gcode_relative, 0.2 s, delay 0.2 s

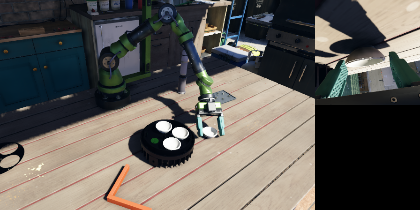R 463 192 25, 66 -39 -64, 51 86 0, 76. Camera 861 -393 590, -66 51 -55, 59 80 4

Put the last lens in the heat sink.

G91 G1 X0.1 Y-0.1 Z14.6 A1.1 B0.7 C-1.0 S76.2
